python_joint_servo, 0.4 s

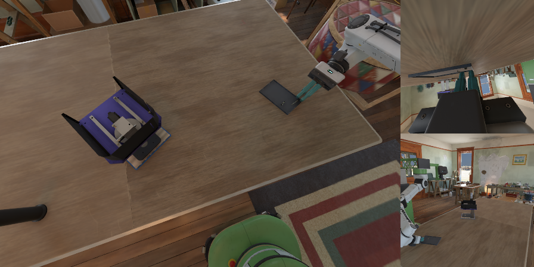R joints 73 72 -96 55 124 -108 57, 680 -316 31, -26 78 -57, -95 -32 0, 9. Torso joints 371. Base. Head -20 68. Camera 495 176 506, 34 -13 -93, -34 -94 0
arm.servo_j([1.278, 1.264, -1.675, 0.955, 2.162, -1.880, 0.989])
arm.gripper.move(0.009)
torso.move(0.371)
base.move(0.000, 0.000, 0.000)
head.move(-0.350, 1.195)

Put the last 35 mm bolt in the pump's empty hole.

arm.servo_j([1.261, 1.249, -1.673, 0.920, 2.147, -1.882, 0.967])
arm.gripper.move(0.010)
head.move(-0.352, 1.194)
